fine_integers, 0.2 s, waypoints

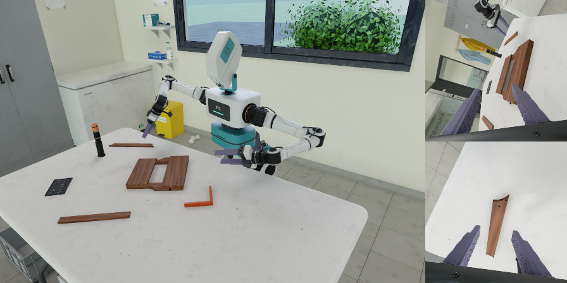R 459 -363 90, 36 -34 -87, 69 72 0, 66. L 388 319 174, 49 -85 -17, -51 -12 -85, 66. Base. Camera 1161 1328 875, -53 -73 -44, -80 60 -4
45947,-36253,9010,9883,24549,-2623,6622,38789,31861,17367,11997,-20822,20206,6635,0,0,0

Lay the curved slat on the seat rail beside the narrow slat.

47074,-37264,6810,9890,24549,-2618,5822,38790,31855,17363,12001,-20821,20207,6635,0,1,2
